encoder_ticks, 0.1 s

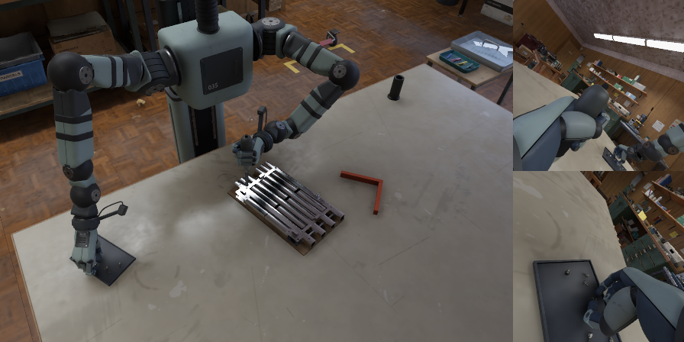R joints 142 43 -35 108 -6 18 -18, 400 -547 3, 0 0 -100, 81 -59 0, 5, tips 15 27 91, 15 52 92, 5 36 62, -9 34 55. L joints 91 18 41 118 -63 19 -25, 383 -130 185, -25 -96 11, -97 24 -9, 0, tips 31 -55 86, 16 -28 62, 5 -27 61, -7 -24 57. Torso joints 630. Base. Camera 1101 -506 939, -59 38 -71, 54 84 1
3666,2534,1653,3278,1982,2250,1844,5,15,27,91,15,52,92,5,36,62,-9,34,55,3081,2251,2511,3392,1334,2265,1759,0,31,-55,86,16,-28,62,5,-27,61,-7,-24,57,630,0,0,2048

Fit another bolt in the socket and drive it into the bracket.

3658,2538,1657,3273,1980,2253,1842,4,15,27,91,15,51,91,5,36,62,-9,34,55,3084,2251,2511,3394,1337,2267,1759,0,28,-64,80,18,-37,45,5,-37,47,-8,-35,42,630,0,0,2048
